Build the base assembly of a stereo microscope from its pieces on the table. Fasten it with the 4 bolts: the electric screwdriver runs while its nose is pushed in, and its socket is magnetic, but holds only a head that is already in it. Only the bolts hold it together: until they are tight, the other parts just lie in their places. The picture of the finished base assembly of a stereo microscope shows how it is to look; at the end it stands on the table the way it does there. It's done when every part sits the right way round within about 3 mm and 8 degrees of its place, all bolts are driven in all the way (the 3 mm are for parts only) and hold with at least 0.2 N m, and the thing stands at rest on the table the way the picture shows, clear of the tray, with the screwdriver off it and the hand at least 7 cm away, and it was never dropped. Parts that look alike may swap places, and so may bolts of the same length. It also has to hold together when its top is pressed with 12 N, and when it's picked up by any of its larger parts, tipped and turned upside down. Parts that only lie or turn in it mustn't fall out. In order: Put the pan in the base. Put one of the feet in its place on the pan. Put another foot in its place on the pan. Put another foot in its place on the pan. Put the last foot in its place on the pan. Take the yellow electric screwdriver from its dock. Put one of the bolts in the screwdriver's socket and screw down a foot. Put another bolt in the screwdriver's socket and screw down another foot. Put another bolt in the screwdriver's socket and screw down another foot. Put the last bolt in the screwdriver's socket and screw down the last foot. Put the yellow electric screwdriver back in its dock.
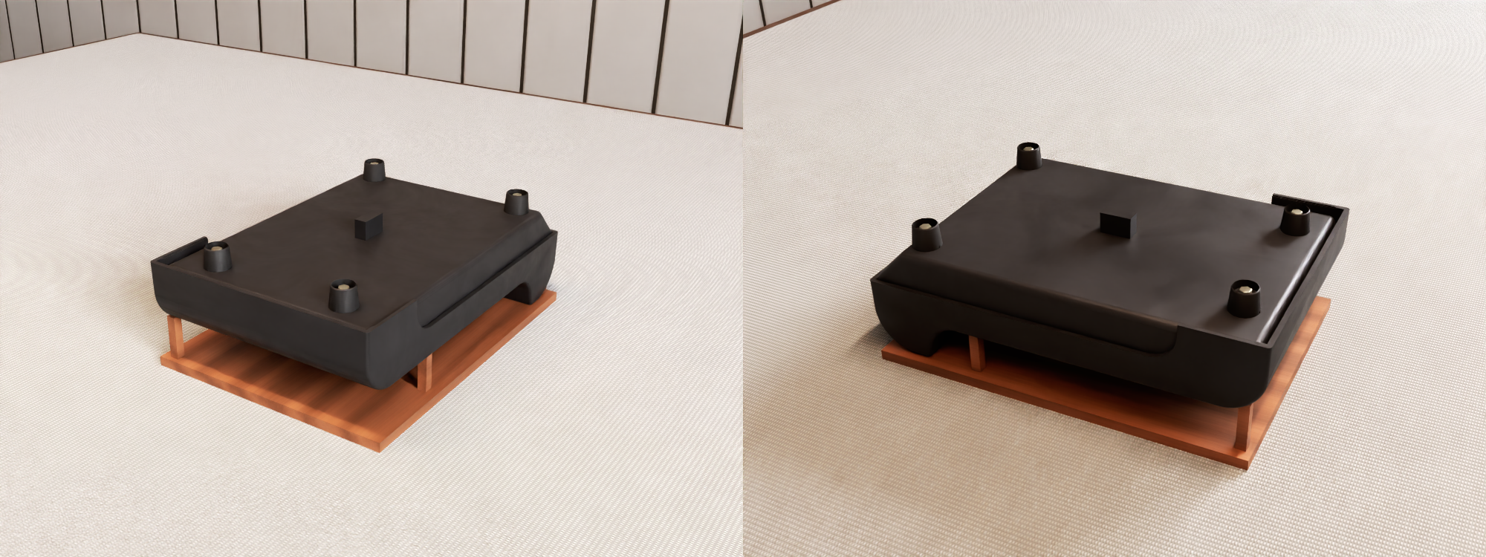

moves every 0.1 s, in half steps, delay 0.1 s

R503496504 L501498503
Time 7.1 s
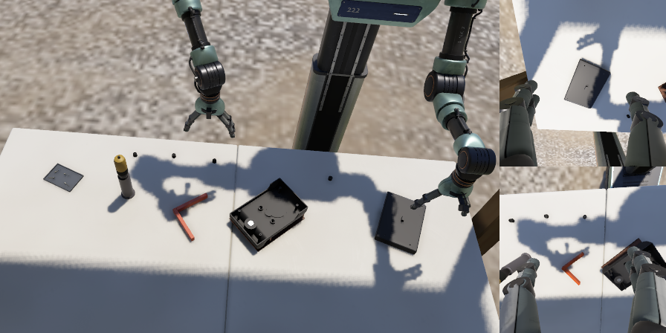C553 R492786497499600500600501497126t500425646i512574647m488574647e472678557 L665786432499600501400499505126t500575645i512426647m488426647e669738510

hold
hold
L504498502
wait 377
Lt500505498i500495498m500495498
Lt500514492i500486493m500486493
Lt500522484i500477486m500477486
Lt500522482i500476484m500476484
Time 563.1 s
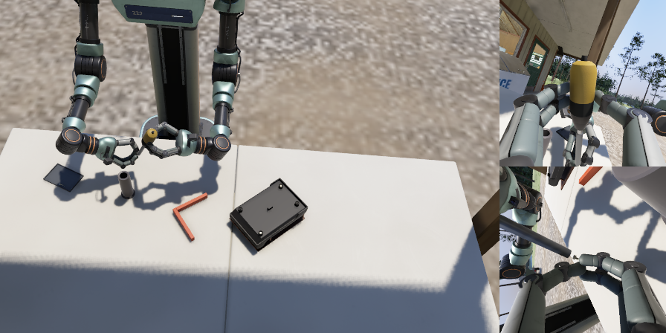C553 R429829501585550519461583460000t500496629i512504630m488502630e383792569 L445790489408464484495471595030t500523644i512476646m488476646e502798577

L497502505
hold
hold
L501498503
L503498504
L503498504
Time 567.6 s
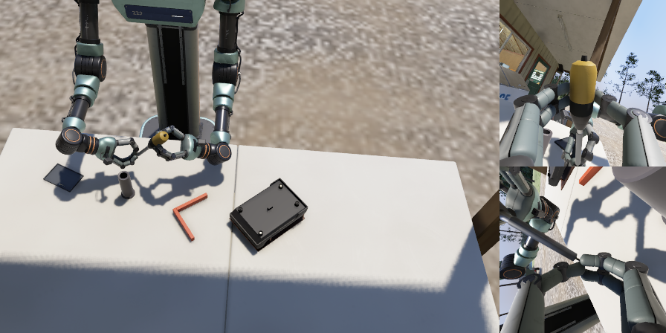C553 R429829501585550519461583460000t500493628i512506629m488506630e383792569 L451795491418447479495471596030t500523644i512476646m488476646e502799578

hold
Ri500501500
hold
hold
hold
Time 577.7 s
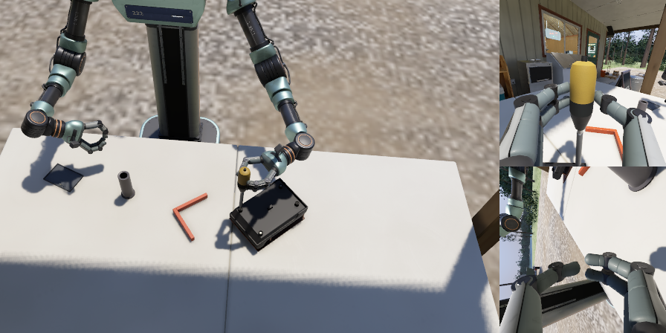C553 R402821510585550519461583460006t500488630i512511630m488510631e362793579 L520787452420495440440500580030t500523644i512476646m488476646e542779563

L499496502
hold
Lt500477490
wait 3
L498496504
hold
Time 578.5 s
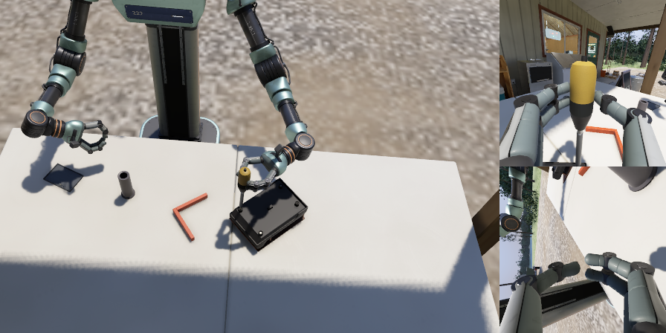C553 R402821510585550519461583460006t500488630i512511630m488510631e362793579 L520788452420495440440500580030t500523644i512476646m488476646e542779562

hold
hold
hold
hold
hold
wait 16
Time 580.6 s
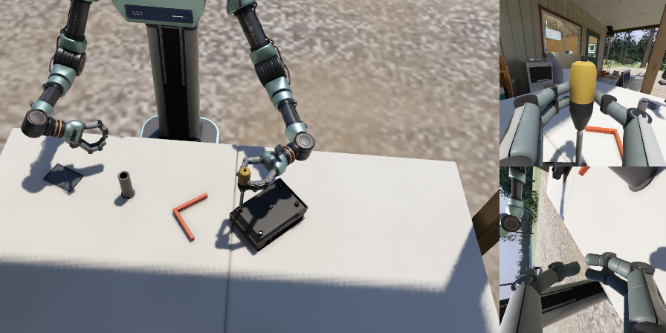C553 R402821510585550519461583460006t500488630i512511630m488510631e362793579 L520788452420495440440500580030t500523644i512476646m488476646e542779563

hold
hold
hold
hold
hold
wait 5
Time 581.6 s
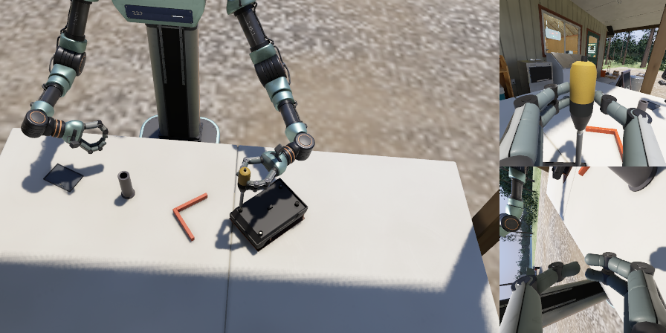C553 R402821510585550519461583460006t500488630i512511630m488510631e362793579 L520788452420495440440500580030t500523644i512476646m488476646e542779563

hold
hold
hold
hold
hold
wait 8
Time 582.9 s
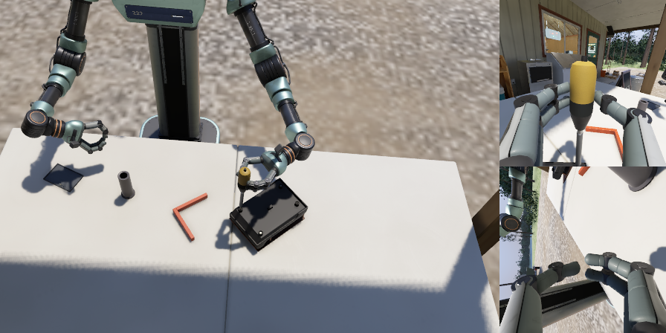C553 R402821510585550519461583460006t500488630i512511630m488510631e362793579 L520788452420495440440500580030t500523644i512476646m488476646e542779563

hold
hold
hold
hold
hold
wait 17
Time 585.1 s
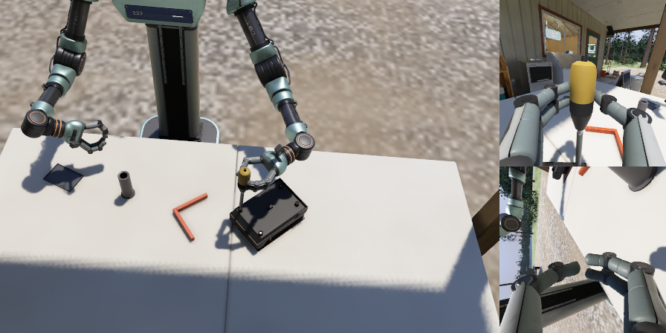C553 R402821510585550519461583460006t500488630i512511630m488510631e362793579 L520788452420495440440500580030t500523644i512476646m488476646e542779563

hold
hold
hold
hold
hold
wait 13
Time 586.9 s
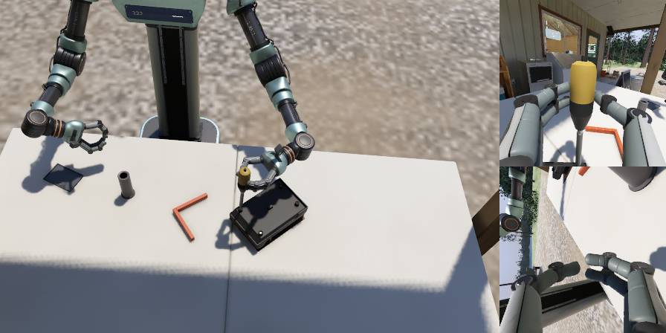C553 R402821510585550519461583460006t500488630i512511630m488510631e362793579 L520788452420495440440500580030t500523644i512476646m488476646e542779563

hold
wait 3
Lt500477491
L498498504
L498500504
L498500504
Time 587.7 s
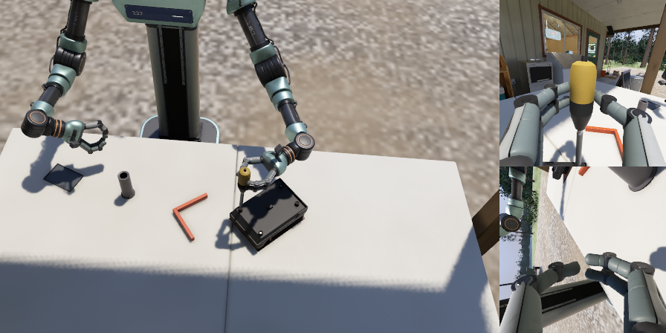C553 R402821510585550519461583460006t500488630i512511630m488510631e362793579 L520788452420495440440500580030t500523644i512476646m488476646e542779562

L498498504
L498498504
L499500502
L499500502
L498500504
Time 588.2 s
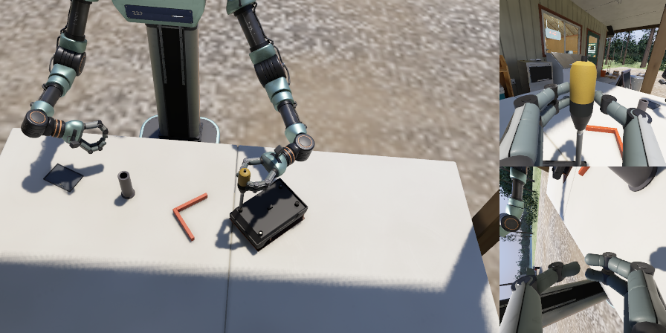C553 R402821510585550519461583460006t500488630i512511630m488510631e362793579 L520789452420495440440500580030t500523644i512476646m488476646e542779562

hold
L498498504
hold
L499496502
L498496504
L495496506i500520493
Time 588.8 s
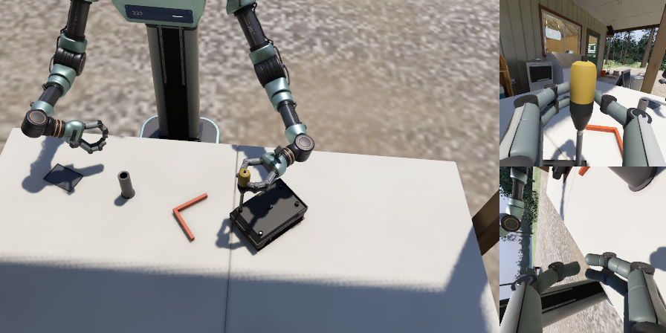C553 R402821510585550519461583460006t500488630i512511630m488510631e362793579 L520790452420495440440500580030t500523644i512476646m488476646e542779562

L495498506
hold
L498500504
L499500502
L497500501
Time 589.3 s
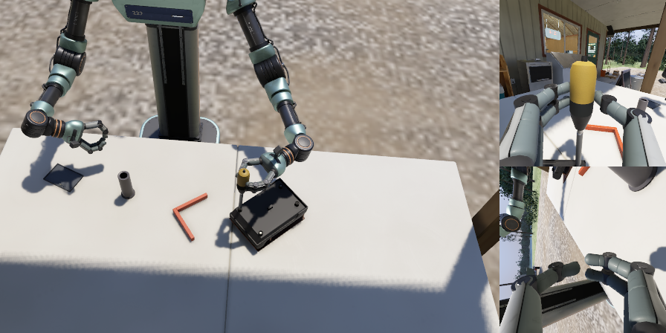C553 R402821510585550519461583460006t500488630i512511630m488510631e362793579 L520790452420495440440500580030t500523644i512476646m488476646e541779562

L496500503
L498500504
L498500504
L498498504
L498500504
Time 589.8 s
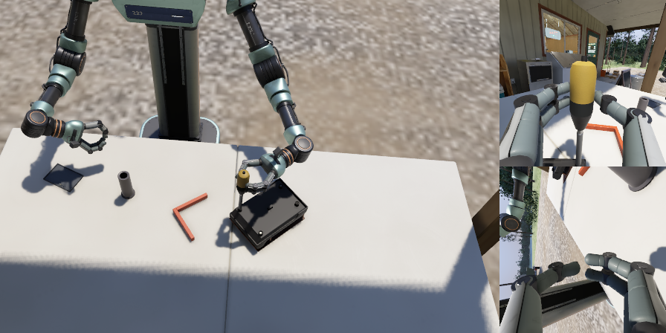C553 R402821510585550519461583460006t500488630i512511630m488510631e362793579 L520791452420495440440500580030t500523644i512476646m488476646e541779562

hold
L498496504
hold
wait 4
L499496502
L499498502
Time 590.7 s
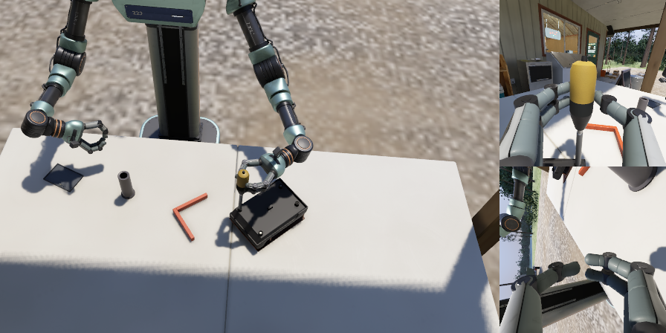C553 R402821510585550519461583460006t500488630i512511630m488510631e362793579 L520791452420495440440500580030t500523644i512476646m488476646e541779562

L499502502
L498504504
L498506504
L501508503
hold
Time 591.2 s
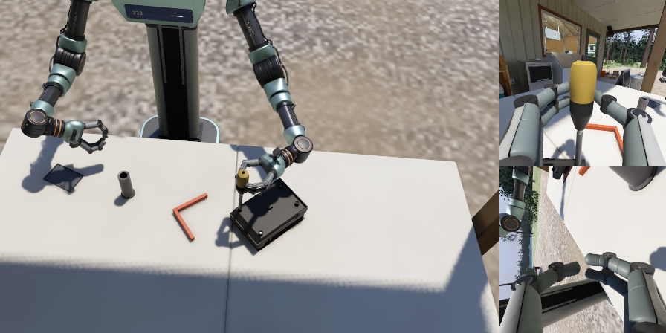C553 R402821510585550519461583460006t500488630i512511630m488510631e362793579 L519792452420495440440500580030t500523644i512476646m488476646e541779562

L499506502
L499508502
hold
hold
L501508503
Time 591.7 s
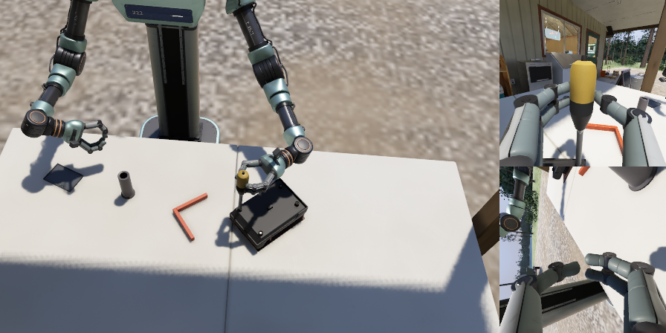C553 R402821510585550519461583460006t500488630i512511630m488510631e362793579 L519792452420495440440500580030t500523644i512476646m488476646e540779561

hold
L501508503
hold
L501510503
hold
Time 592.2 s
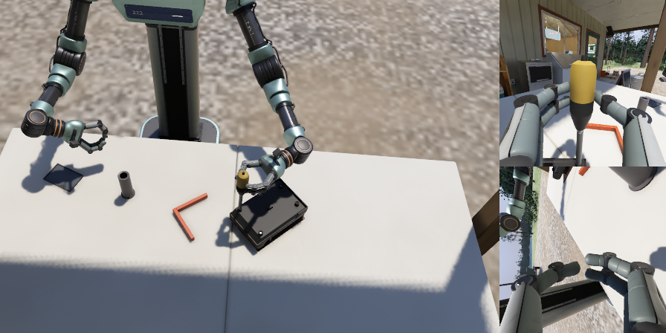C553 R402821510585550519461583459006t500488630i512511630m488510631e362793578 L519793452420495440440500580030t500523644i512476646m488476646e540778561

hold
hold
hold
L500510504
hold
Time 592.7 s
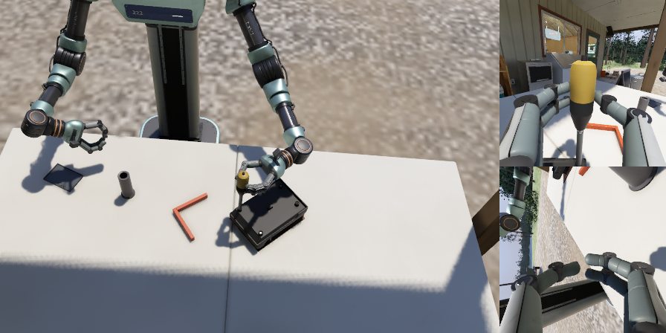C553 R402821510585550519461583460006t500488630i512511630m488510631e362793578 L519793452420495440440500580030t500523644i512476646m488476646e540778561

Li500519493
L501508503
hold
hold
hold
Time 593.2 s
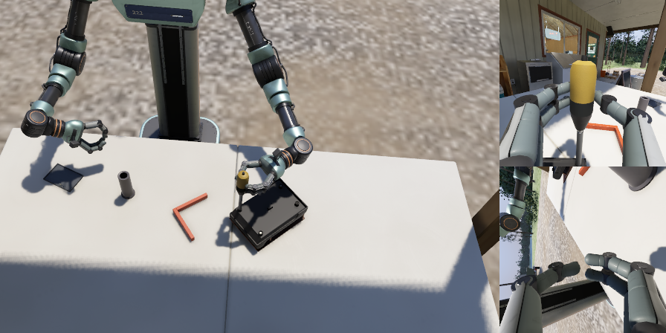C553 R402821510585550519461583460006t500488630i512511630m488510631e362793578 L519793452420495440440500580030t500523644i512476646m488476646e540778561

hold
L501510503
hold
hold
hold
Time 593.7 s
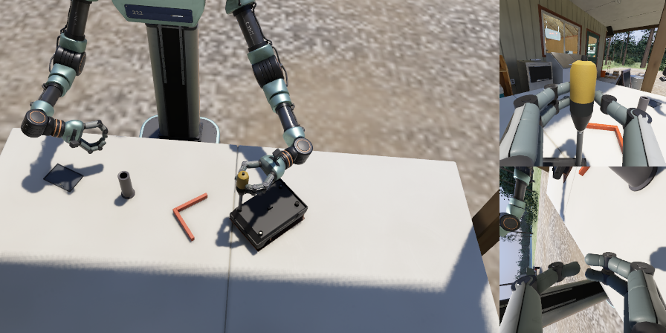C553 R402821510585550519461583459006t500488630i512511630m488510631e362793578 L519793452420495440440500580030t500523644i512476646m488476646e540778560

L500510504
hold
hold
L501510503
hold
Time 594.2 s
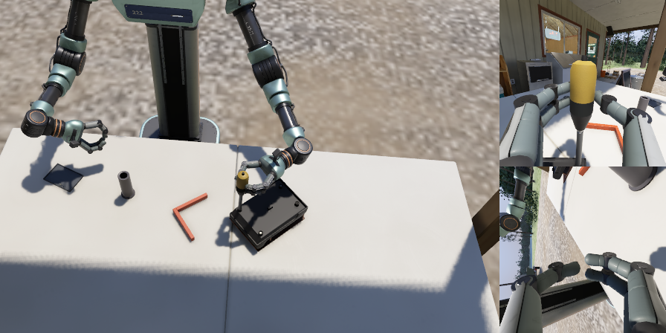C553 R402821510585550519461583459006t500488630i512511630m488510631e362793578 L519793452420495440440500580030t500523644i512476646m488476646e540778560

hold
hold
L500510504
hold
hold
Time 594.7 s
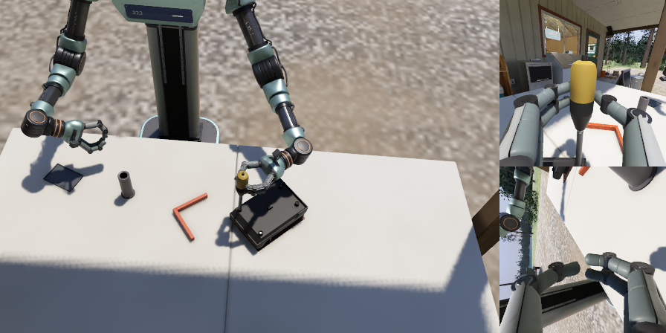C553 R402821510585550519461583459006t500488630i512511630m488510631e362793578 L519794452420495440440500580030t500523644i512476646m488476646e540778560

L501510503
hold
hold
L503510504
hold
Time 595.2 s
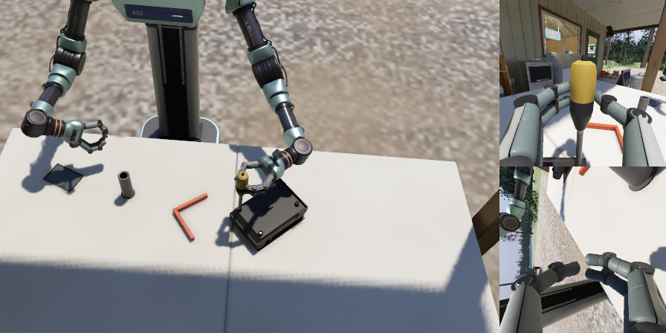C553 R402821510585550519461583459006t500488630i512511630m488510631e362793578 L519794452420495440440500580030t500523644i512476646m488476646e540778560

L500510504
hold
L501510503
hold
hold
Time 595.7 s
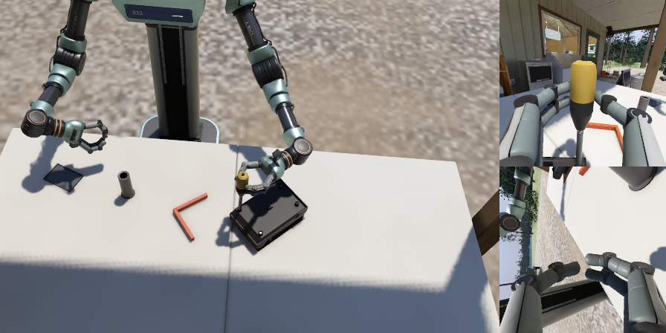C553 R402821510585550519461583459006t500488630i512511630m488510631e362793578 L519794452420495440440500580030t500523644i512476646m488476646e540778560

L500510504t500476490
hold
hold
hold
hold
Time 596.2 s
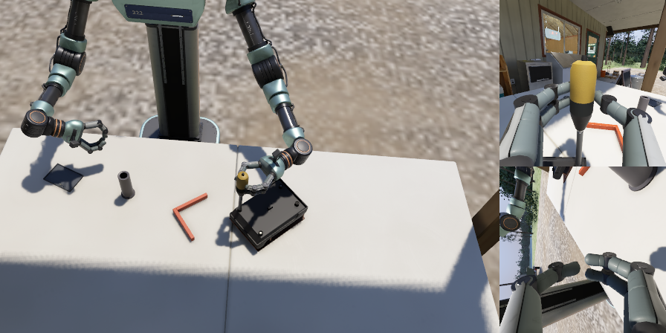C553 R402821510585550519461583459006t500488630i512511630m488510631e362793578 L519794452420495440440500580030t500523644i512476646m488476646e540778560

hold
hold
hold
L501510503
hold
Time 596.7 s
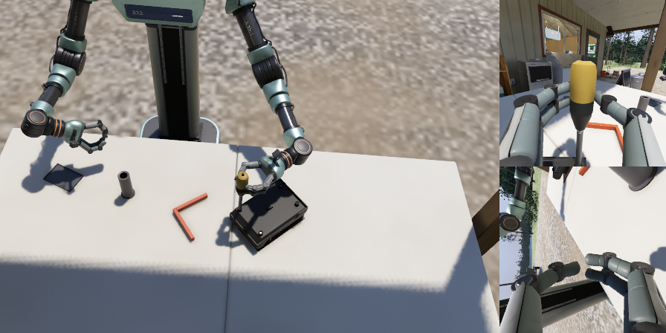C553 R402821510585550519461583459006t500488630i512511630m488510631e362793578 L519794452420495440440500580030t500523644i512476646m488476646e540778560

Lm500519494
hold
Li500518494
L500510504
Lm500517495
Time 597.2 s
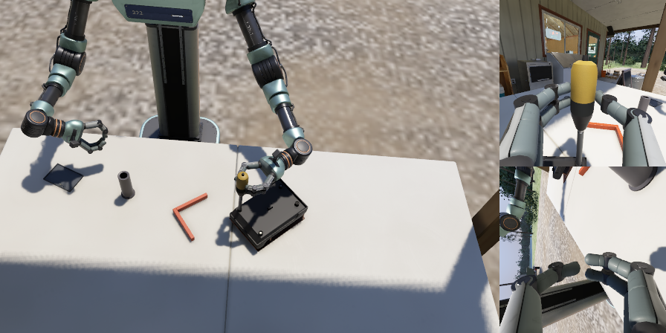C553 R402821510585550519461583459006t500488630i512511630m488510631e362793578 L519794452421495439439500579030t500525645i512477645m488477645e540778560

Lt500474488i500516495
Lt500475489
Li500518494m500519494
Lt500476490
L501506503i500519494
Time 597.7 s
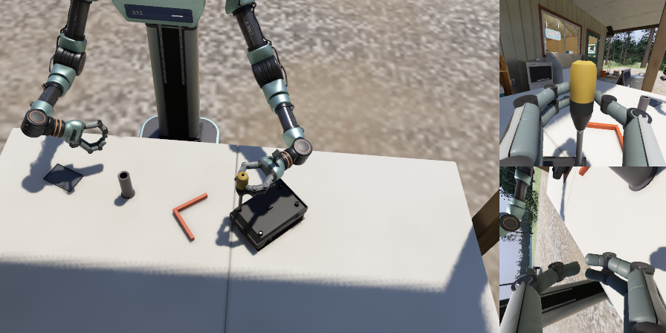C553 R402821510585550519461583459006t500488630i512511630m488510631e362793578 L519794452420495440440500580030t500523644i512476646m488476646e540778560

L501500503
L496498503502500496500
L490498502503500490500
L481498502502500483500
L477498502503500481500
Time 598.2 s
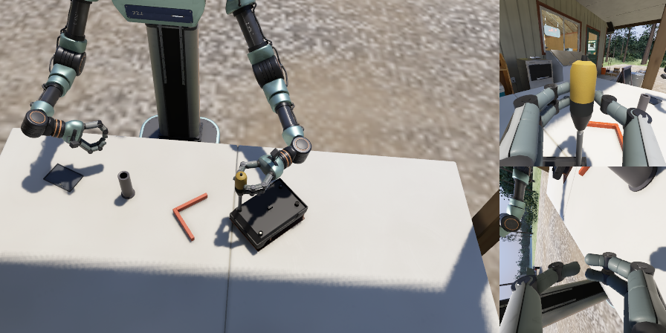C553 R402821510585550519461583460006t500488630i512511630m488510631e362793578 L518793452420499440440502580030t500523644i512476646m488476646e540779561

L473500500503500481500
L471502499502500479500
L475502501503500481500
L478502500502500483500
L484500501502500487500
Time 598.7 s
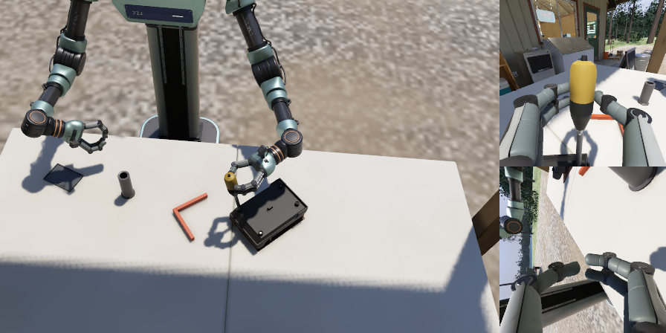C553 R402821510585550519461583460006t500488630i512511630m488510631e362793579 L511794451422516440441512580030t500523644i512476646m488476646e539782565

L488498501502500492500
L493498501
L497496501
L504492502498500504500
L510486503497500510500
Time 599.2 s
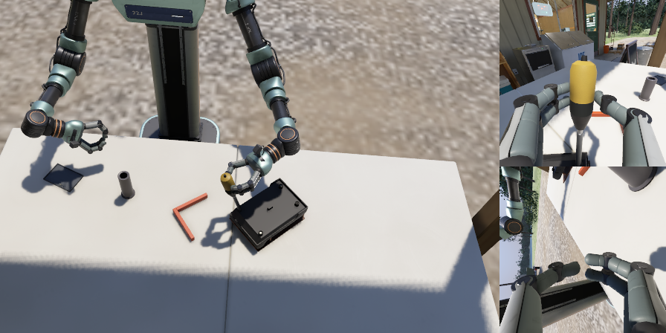C553 R402821510585550519461583460006t500488630i512511630m488510631e362793579 L510794451422518440441513580030t500523644i512476646m488476646e539782565

L516484503497500514500
L520482505497500516500
L517486506498500513500
hold
hold
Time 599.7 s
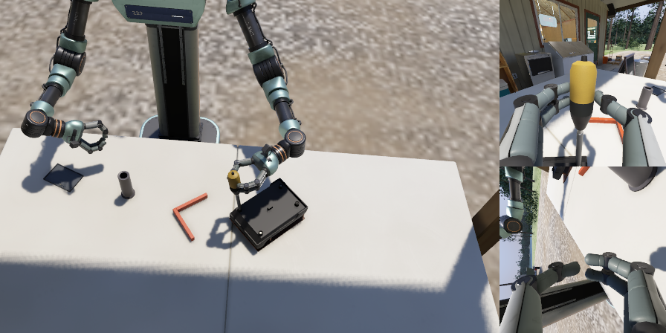C553 R402821510585550519461583460006t500488630i512511630m488510631e362793579 L514791451421509440440508580030t500523644i512476646m488476646e541781564

hold
hold
hold
hold
hold
hold
hold
hold
hold
hold
hold
hold
hold
hold
hold
hold
hold
hold
hold
hold
hold
hold
hold
hold
hold
hold
hold
hold
hold
hold
hold
hold
hold
hold
hold
hold
hold
hold
hold
hold
hold
hold
hold
Lm500520493
hold
hold
hold
hold
hold
hold
hold
hold
hold
hold
hold
hold
hold
hold
hold
hold
hold
hold
hold
hold
hold
hold
hold
Li500519494
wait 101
R497498501499500502500
R490500497495498506500 L501492503499500502500
R480504490489496513500 L503488504498500504500
R465510481482494522500 L509482504498500508500
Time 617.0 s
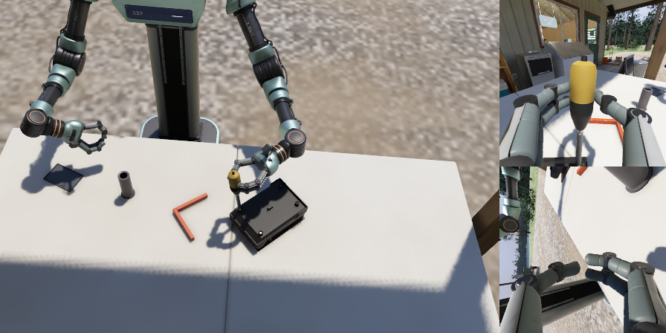C553 R400821509583553518458580457006t500488630i512511630m488510631e362793578 L514791451421508440440507580030t500523644i512476646m488476646e541781564

R450516471475488532500 L513478504497500510500
R436518466472482540500 L515474505498500513500
R431520464472478544500 L515472505498500513500
R432520462473476545500 L513476504497500512500
R431520459474472548500 L512478503497500510500
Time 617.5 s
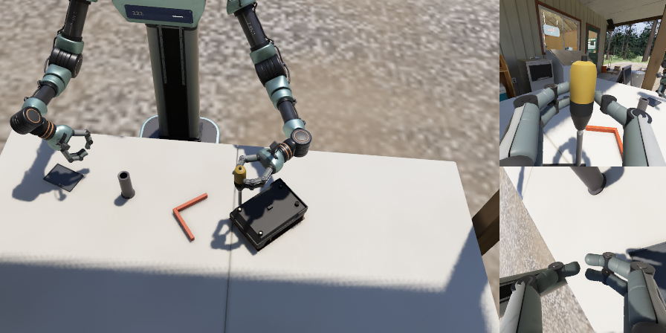C553 R382828499554583513444547431006t500488630i512511630m488510631e361789570 L518785452420498440440502580030t500523644i512476646m488476646e543779564

R433522460482468547500 L507484504499500506500
R431524459485466548500 L505488503500500504500
R433526460488464547500
R438524463491464545500
R444520468496466540500
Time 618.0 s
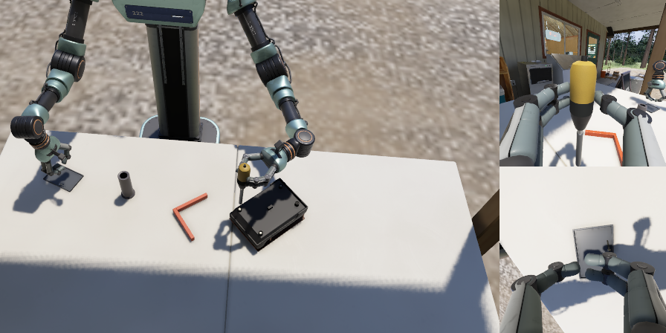C553 R364834488514598511455517412006t500488630i512511630m488510631e366784562 L520783452420495440440500580030t500523644i512476646m488476646e543779564

R454516475498472535500
R470510483499480524500
R485506490500488513500
R495502497501494507500
hold
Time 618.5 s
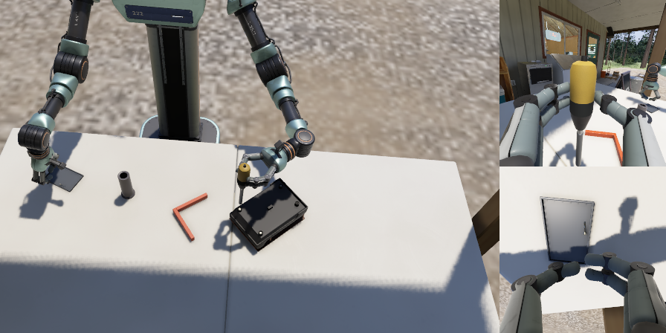C553 R355838483489599512471508405006t500488630i512511630m488510631e371780556 L520783452420495440440500580030t500523644i512476646m488476646e543779564

R498498504
hold
hold
hold
hold
hold
hold
hold
hold
Li500518494
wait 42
R499498502
R504506502498502499500
R509514500
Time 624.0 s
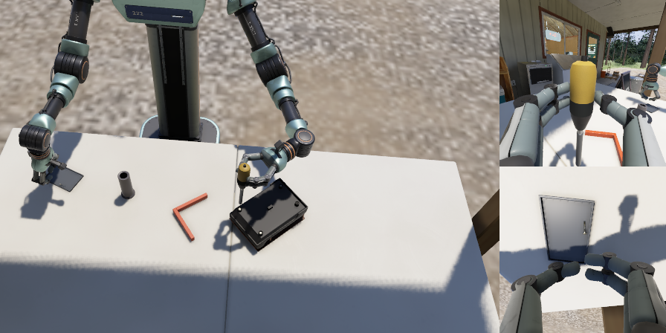C553 R355838483488599512471508405006t500488630i512511630m488510631e371780556 L520783452420495440440500580030t500523644i512476646m488476646e543779564

R513520495
R515520492
R516520495
R513520497
R506516501
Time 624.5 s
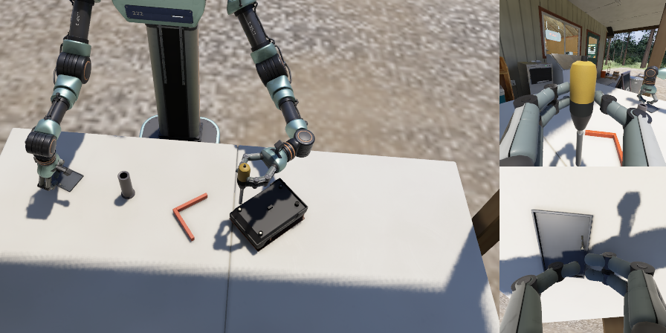C553 R359844481489599511470508405006t500488630i512511630m488510631e374779554 L520783452420495440440500580030t500523644i512476646m488476646e543779564

R504510502
hold
hold
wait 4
R499500502
R499504502
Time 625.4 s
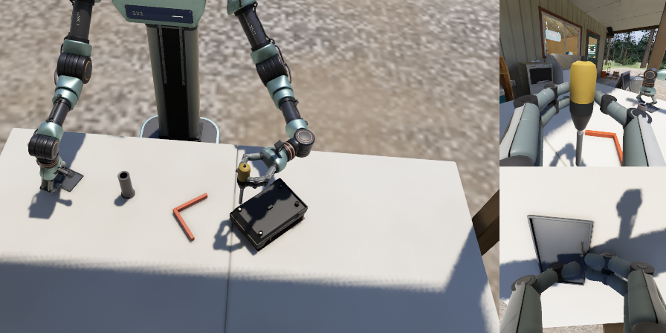C553 R360846480489599511470507405006t500488630i512511630m488510631e375779553 L520783452420495440440500580030t500523644i512476646m488476646e543779564

hold
R499500502
R499502502
R498502504
R498502504
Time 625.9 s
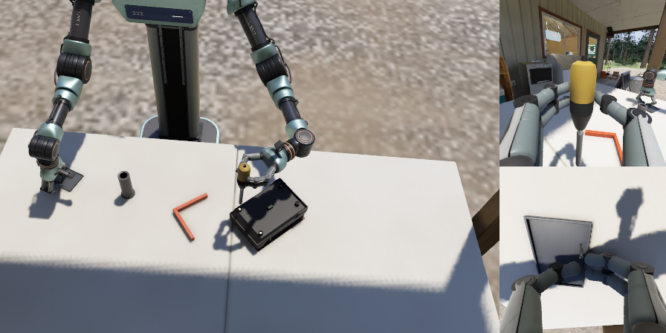C553 R360848480489599511470507405006t500488630i512511630m488510631e375778553 L520783452420495440440500580030t500523644i512476646m488476646e543779564

R498502504
R498504504
R498498504
hold
Ri500500501
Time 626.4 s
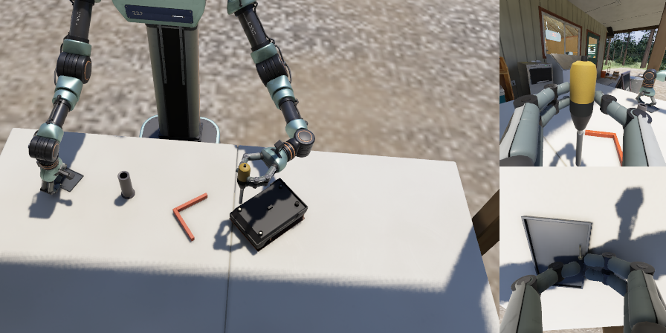C553 R360848480489599511470507405005t500488630i512510630m488510631e375778553 L520783452420495440440500580030t500523644i512476646m488476646e543779564

Ri500500501
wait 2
Ri500501501
hold
Ri500501502
R500498504
hold
R501498507i500501501
R502498510
R503500513
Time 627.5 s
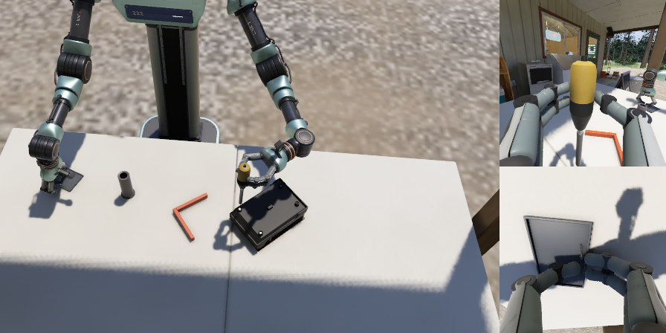C553 R360848481489599511470507405005t500488630i512510631m488510631e375779554 L520783452420495440440500580030t500523644i512476646m488476646e543779564

R503500513
R502500514
R502500514i500501500
R502498514 Li500518495
R501496512
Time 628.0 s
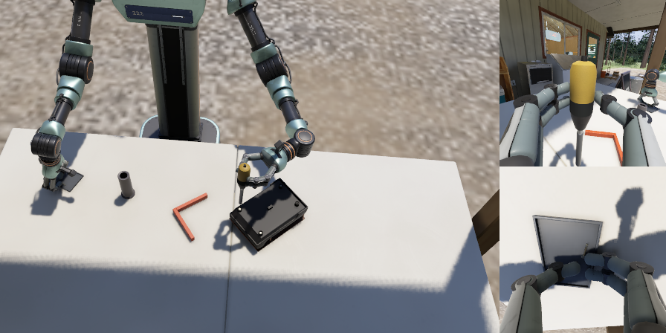C553 R361848484489599511470507405006t500488630i512511631m488510631e375782557 L520783452420495440440500580030t500523644i512476646m488476646e543779564

R500490504i500500499
R499482502
R499478502i500499500
R496474503
R488466507
